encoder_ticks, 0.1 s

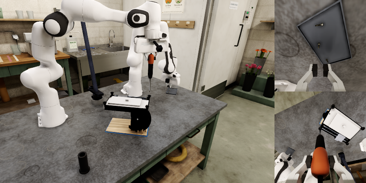R joints 29 15 25 84 -8 81 -106, 477 126 445, 3 0 -100, -34 -94 -1, 34. L joints -36 8 -21 164 16 12 -157, 227 654 59, -2 -4 -100, 100 8 -2, 12. Camera 1133 -550 649, -69 60 -41, 65 76 2
2376,2221,2330,3001,1960,2973,839,34,1639,2135,1814,3915,2226,2180,264,12

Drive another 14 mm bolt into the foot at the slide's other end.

2376,2221,2330,2998,1959,2975,839,0,1597,2149,1843,3917,2246,2139,170,12
